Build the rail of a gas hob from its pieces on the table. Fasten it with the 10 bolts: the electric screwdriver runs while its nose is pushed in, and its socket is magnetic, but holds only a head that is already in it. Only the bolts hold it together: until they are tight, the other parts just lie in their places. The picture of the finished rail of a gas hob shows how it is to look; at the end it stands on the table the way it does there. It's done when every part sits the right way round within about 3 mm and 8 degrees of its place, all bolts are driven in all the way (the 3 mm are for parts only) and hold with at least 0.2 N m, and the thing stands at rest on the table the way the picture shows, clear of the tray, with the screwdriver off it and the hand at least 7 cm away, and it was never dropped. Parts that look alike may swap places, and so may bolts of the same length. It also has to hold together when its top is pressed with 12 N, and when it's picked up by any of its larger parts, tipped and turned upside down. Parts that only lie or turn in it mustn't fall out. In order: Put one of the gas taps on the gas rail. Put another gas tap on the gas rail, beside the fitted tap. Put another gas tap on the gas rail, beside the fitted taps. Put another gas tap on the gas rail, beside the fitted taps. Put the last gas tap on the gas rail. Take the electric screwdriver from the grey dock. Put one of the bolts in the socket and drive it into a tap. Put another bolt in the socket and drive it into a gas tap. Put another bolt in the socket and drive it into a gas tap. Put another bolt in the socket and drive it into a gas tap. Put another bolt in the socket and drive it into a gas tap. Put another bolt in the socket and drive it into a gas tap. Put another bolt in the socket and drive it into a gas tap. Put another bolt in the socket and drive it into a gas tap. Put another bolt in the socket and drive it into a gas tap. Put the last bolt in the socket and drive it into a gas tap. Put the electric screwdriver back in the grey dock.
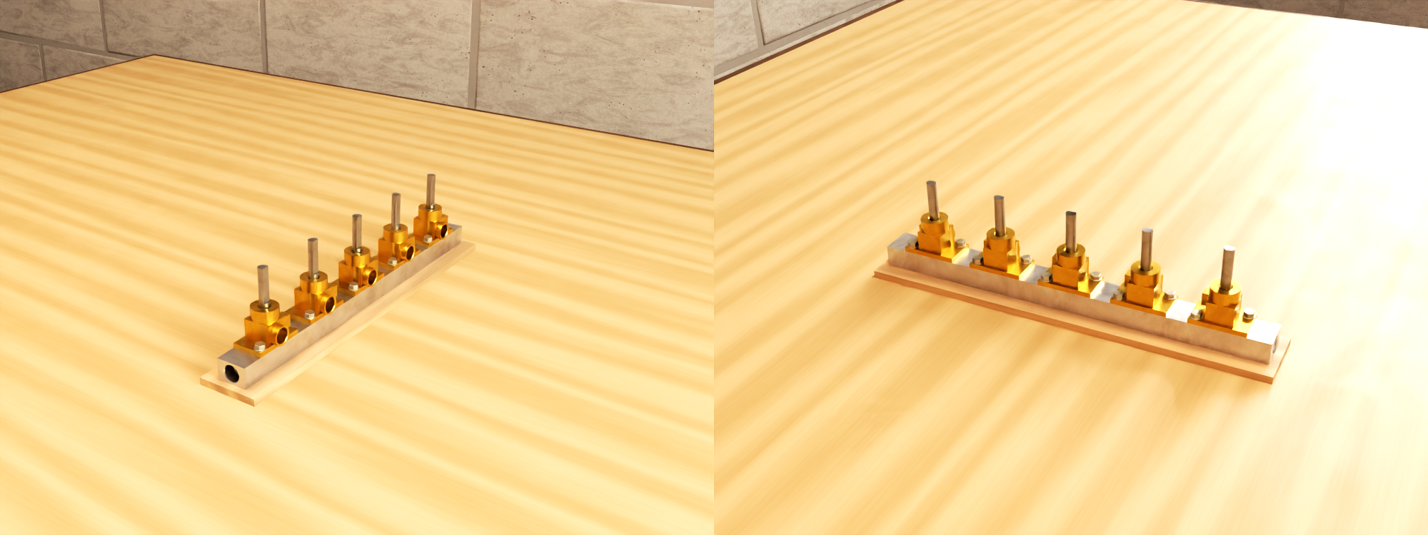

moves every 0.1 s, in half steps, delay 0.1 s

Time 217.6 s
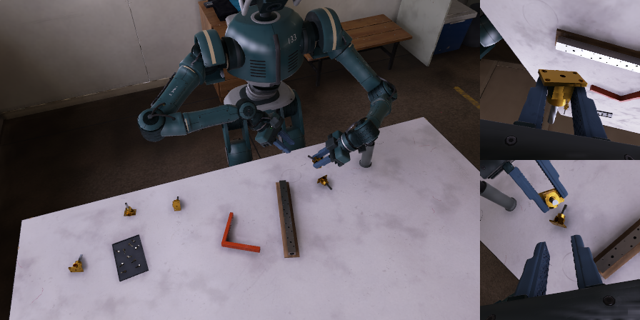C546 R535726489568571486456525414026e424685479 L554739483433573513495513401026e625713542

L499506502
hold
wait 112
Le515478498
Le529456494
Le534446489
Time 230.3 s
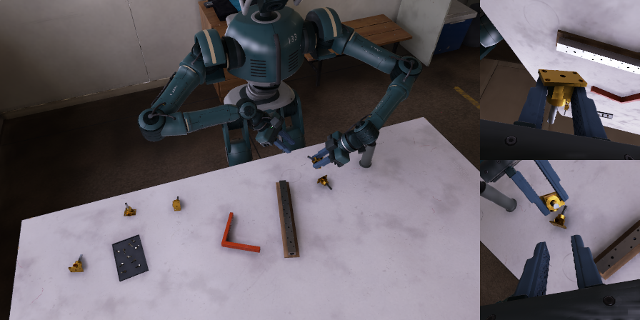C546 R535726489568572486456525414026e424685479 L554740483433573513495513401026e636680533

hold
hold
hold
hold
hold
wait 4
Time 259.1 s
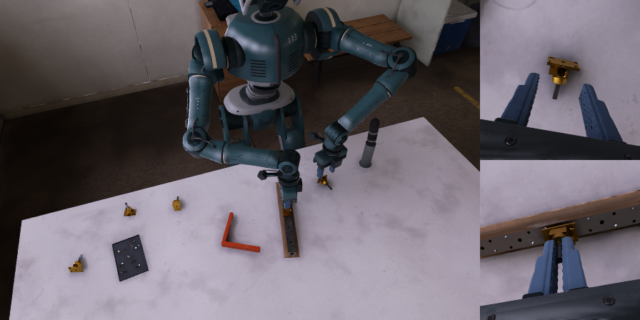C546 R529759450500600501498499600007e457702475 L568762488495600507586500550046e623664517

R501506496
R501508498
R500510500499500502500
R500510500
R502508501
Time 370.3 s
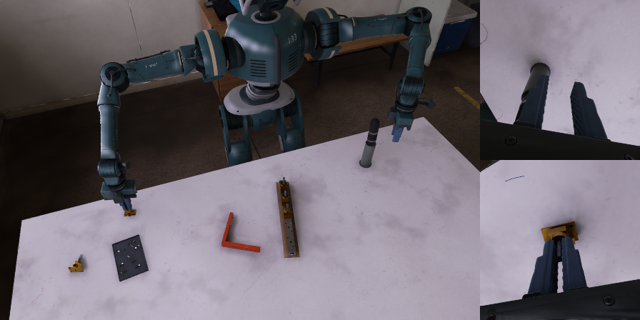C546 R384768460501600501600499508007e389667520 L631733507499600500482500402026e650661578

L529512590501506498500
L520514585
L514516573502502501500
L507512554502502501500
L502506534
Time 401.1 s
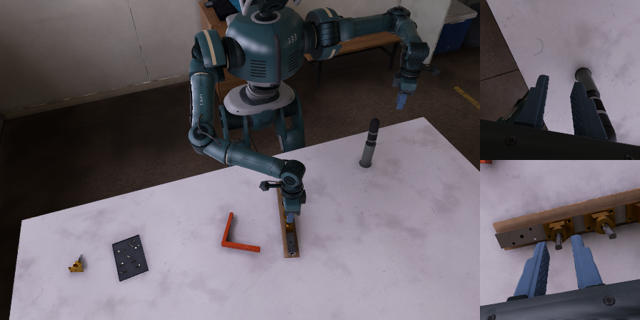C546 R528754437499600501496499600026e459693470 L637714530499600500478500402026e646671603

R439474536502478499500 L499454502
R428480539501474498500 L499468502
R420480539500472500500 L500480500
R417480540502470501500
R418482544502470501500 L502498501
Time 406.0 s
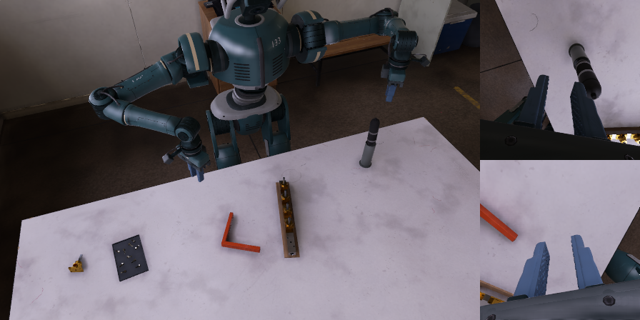C546 R451736465499600500427499568026e381676496 L620705525499600501478500402026e629670597

B500468500
B500466500
B500464500
B501463500
B501462500
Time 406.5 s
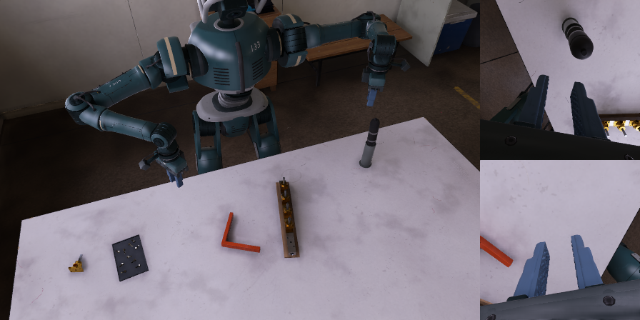C546 R432736460499600500427499568026e363676490 L601705519499600501478500402026e610670591

B500462500
B500461500
B500462500
B500462500
B500463500
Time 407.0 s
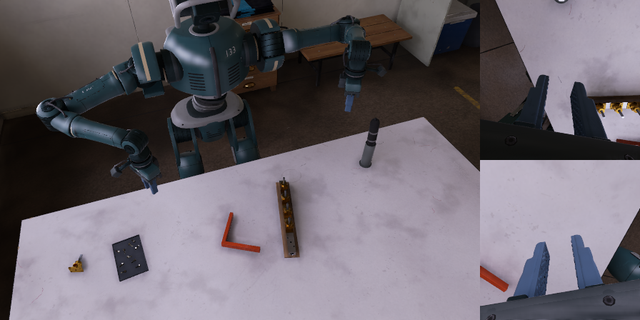C546 R412736453499600500427499568026e343676484 L581705513499600501478500402026e590670585

B500464501
B500465501
B500466500
B500468500
B500470500
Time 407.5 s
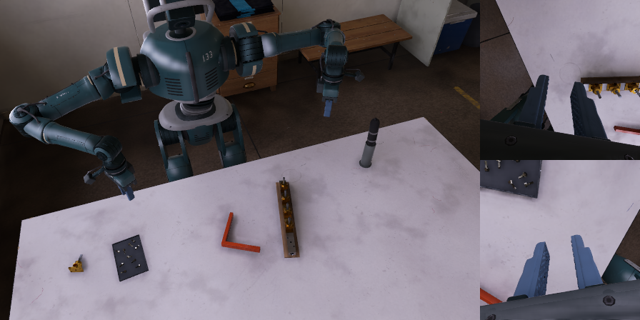C546 R394736448499600500427499568026e325676478 L563705508499600501478500402026e572670580

B500473500
B500476500
B500478500
B500481500
B500484500
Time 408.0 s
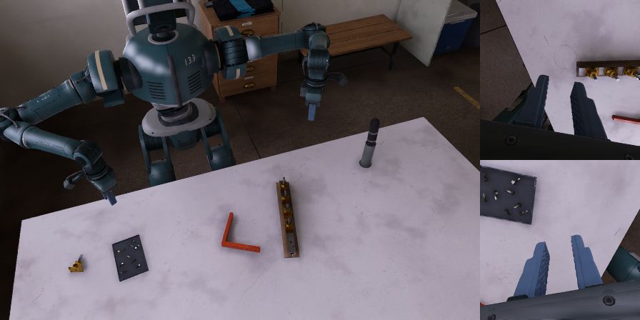C546 R381736444499600500427499568026e312676475 L550705504499600501478500402026e559670576

B500488500
B500491500
B500494500
hold
hold
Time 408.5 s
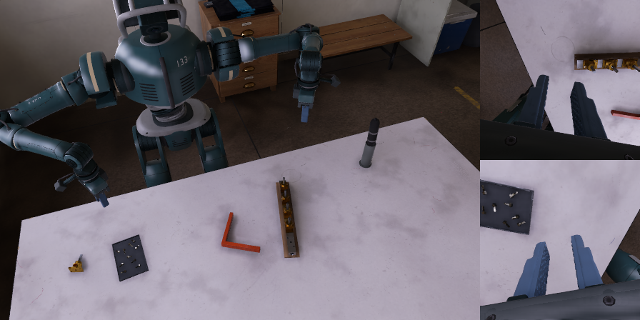C546 R377736443499600500427499568026e308676473 L546705503499600501478501402026e555670574

hold
hold
hold
hold
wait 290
R499502498500498500520
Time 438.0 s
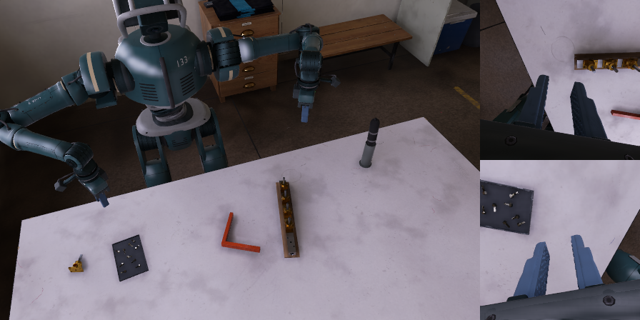C546 R377736443499600500427499568026e308676473 L546705503499600501478500402026e555670574

R495508490500494500500
R487516479498488499500
R475526465498478499500
R466534452498470501500
R462538440496466501500
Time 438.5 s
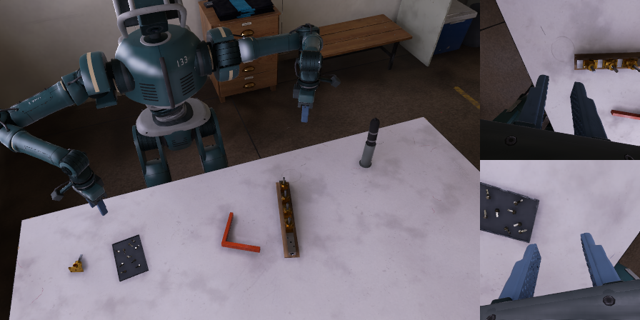C546 R372742435499600499417500555046e307676474 L546705503499600501478500402026e555670574

R459542433496462501500
R458544431496460501500
R460546432496460501500
R461546436495460503500
R461544442495462503500
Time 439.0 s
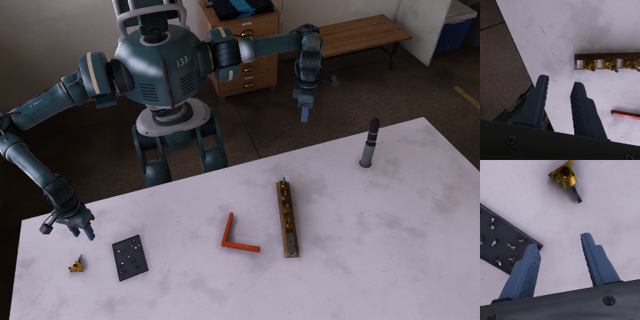C546 R362753419499600495403500525046e309678473 L546705503499600501478500402026e555670574

R464540447496466501500
R469532457498474501500
R481520473498482501500
R490510484498490501500
hold
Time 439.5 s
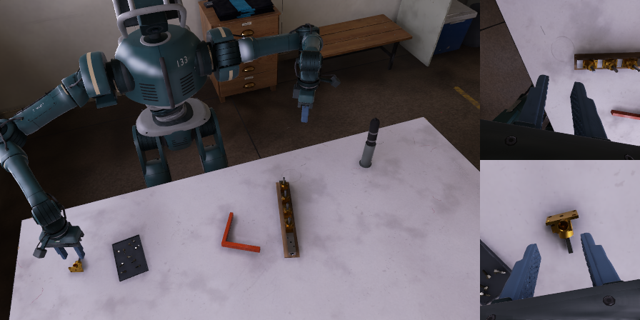C546 R354762408499600493400499500046e312682470 L546705503499600501478500402026e555670574

hold
hold
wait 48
R500502500
R498506499
R498512501
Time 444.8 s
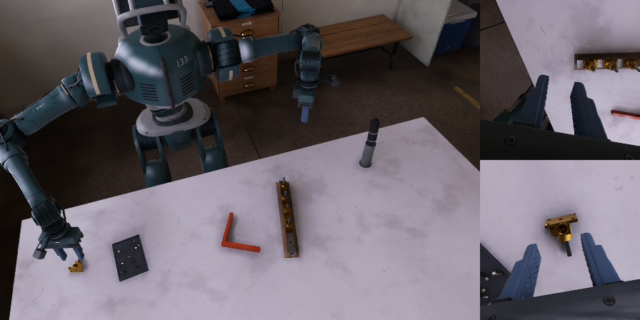C546 R354762407499600492400499500046e312682469 L546705503499600501478500402026e555670574

R499522502
R502530501
R500534500502500501500
R500534500
R501530498
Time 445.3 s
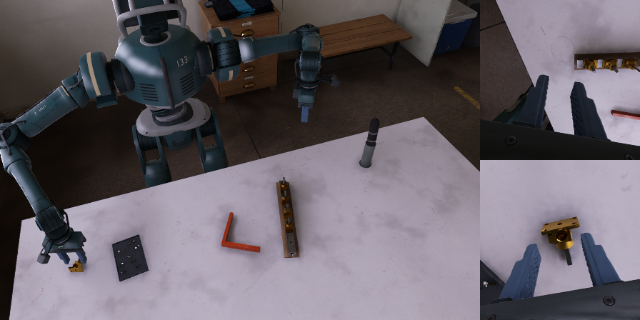C546 R354770408499600493400499500046e314685468 L546705503499600501478500402026e555670574

R501524498
R499520498
R500518500
R500512500
R501506498
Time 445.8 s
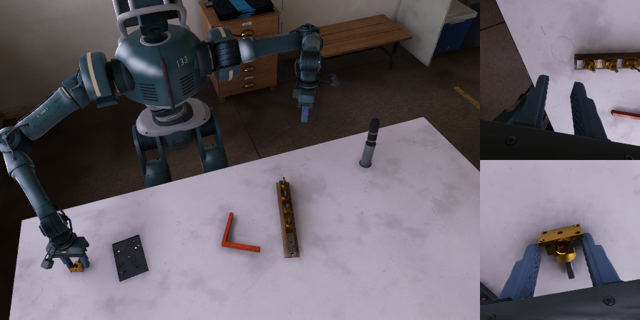C546 R354775407499600493400499499046e315688467 L546705503499600501478500402026e555670574

hold
hold
R499500502500500500460
R499500502500500500460
R498500499500500500460
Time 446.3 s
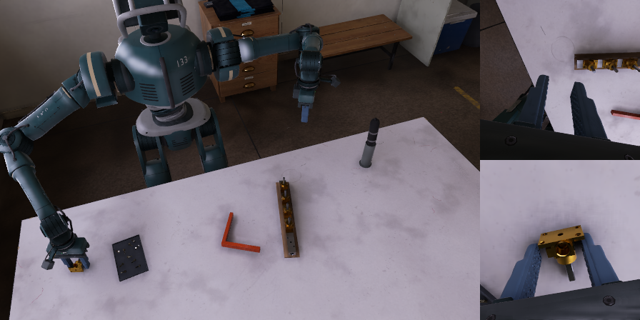C546 R354776407499600493400499499035e316688467 L546705503499600501478500402026e555670574

R498500499500500500465
hold
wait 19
R502496501
R502490501
R502478499 L496502499
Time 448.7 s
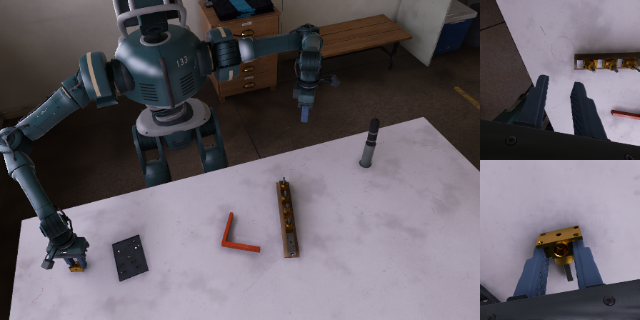C546 R354775407499600493400499499026e315688467 L546705503499600501478500402026e555670574

R506462502501500498500 L489502495499496504500
R517452507501504496500 L472506488498492508500
R530452517504510493500 L450512479495490511500
R549462525507516490500 L431516471493486515500
R570472530511524484500 L417518464492482520500
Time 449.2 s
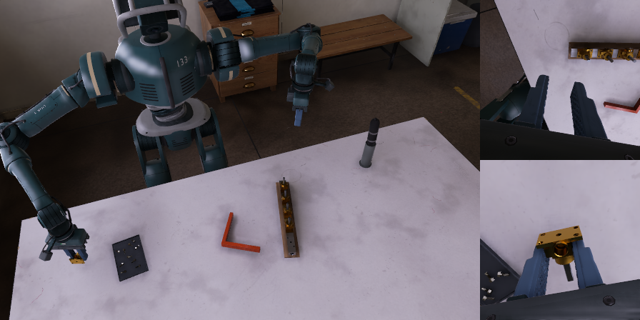C546 R361764411504600496400504507026e313684469 L536707498491600497486496401026e556668572

R585480536514528481500e510500486 L408518460493480523500
R587482543516528482500 L407518455493480523500
R585478542516528482500 L409520454493480523500
R585476542518528480500 L409522456493480523500
R586474541518528482500 L410522458495480524500
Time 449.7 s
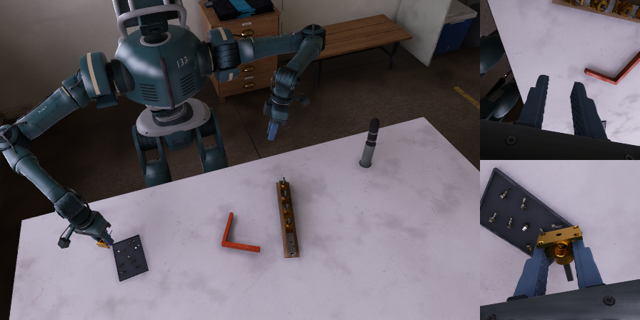C546 R385758422521597507408518535026e316685466 L511713486473595488507489401026e559664561

R585476542520528483500 L408522460496480526500e505480447
R587478545520528483500 L408520458496480526500
R585478544522528484500 L411518456494482525500
R585478544523526486500 L411520456496482526500e497490432
R585476544523526486500 L410520458499482525500
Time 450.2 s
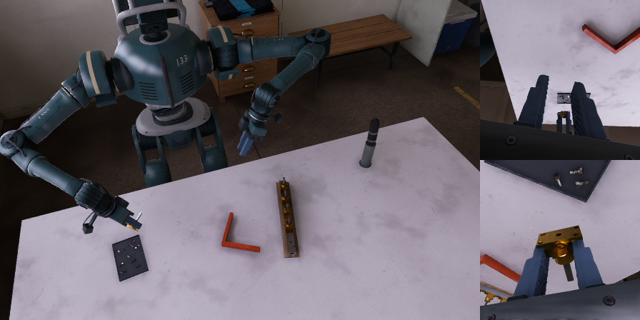C546 R408751433539591518423520561026e321689462 L486718475454586479527491404026e559660543

R584476546525526487500 L410520460499482525500
R586478549525526487500 L410522460498482527500
R588480547527524487500 L412524459498484527500
R587480545527524487500 L418526461499486523500e474514419
R583480544526522489500e536522484 L429526464501490519500
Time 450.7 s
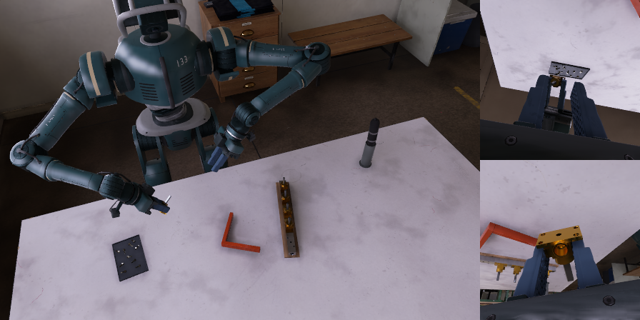C546 R432745446554579528443511581026e330696457 L462725464440574471542499409026e555662521

R574482539524520490500 L444522471500494513500
R561484527519516491500 L463520478498496508500
R538492518514510494500 L481516486
R520494508507506496500 L494510492
R507496504502502499500
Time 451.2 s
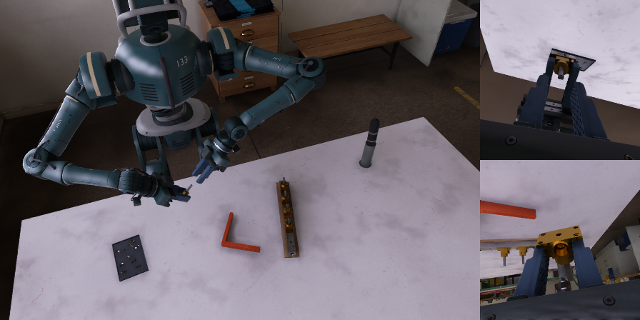C546 R446742453563571532454500589026e337700455 L452730459436570469545502411026e550666511

hold
R498500499 L500500500
hold
hold
hold
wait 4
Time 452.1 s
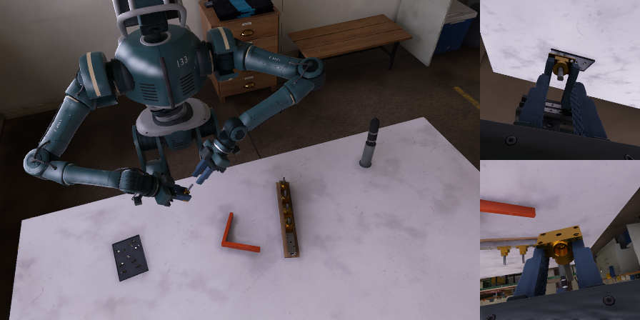C546 R446742453563571533454500589026e337700455 L452730459436570469545502411026e550666511

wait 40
L498502499
L495506496
L490510493
L484514491
L482516490
L484518491
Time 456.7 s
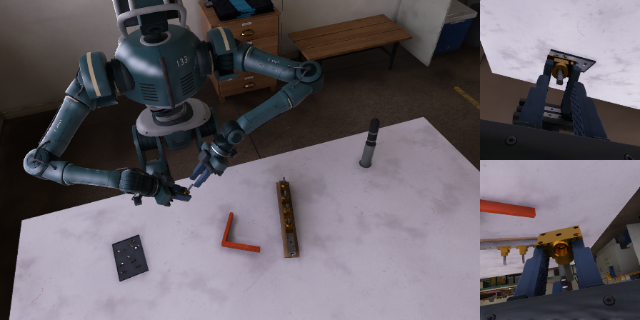C546 R446742453563571533454500589026e337700455 L449733457436570469545502411026e548669507

L486518492
L485518493
L485516493
L487512496
L490508497
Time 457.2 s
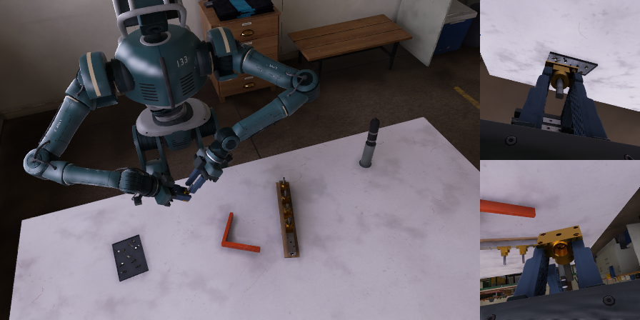C546 R446742453563571533454500589026e337700455 L445737455436570469545502411026e545673503

L496504499
L498502499
hold
hold
L500500500500500500474
hold
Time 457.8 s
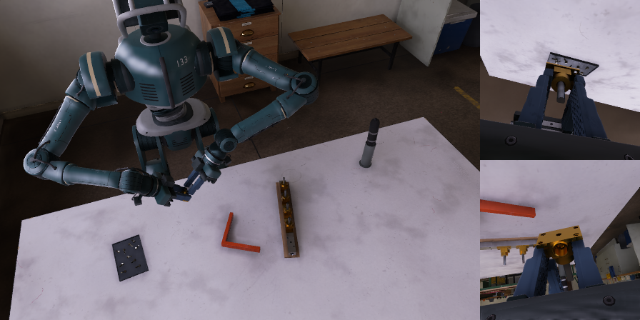C546 R446742453563571533454500589026e337700455 L445738455436570469545502411026e544674503

hold
hold
hold
hold
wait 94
R500500500500500500519
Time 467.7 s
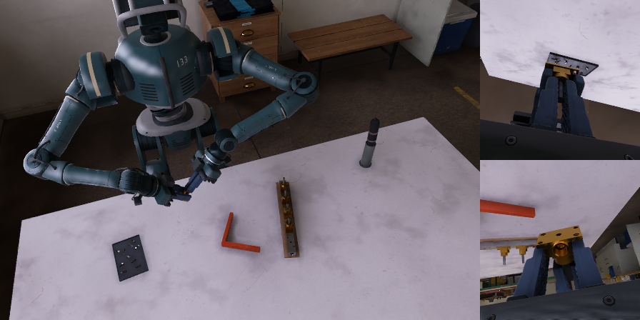C546 R446742453563571533454500589026e337700455 L445738455436570469545502411007e544674503

hold
hold
hold
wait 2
R498498499
R495494496
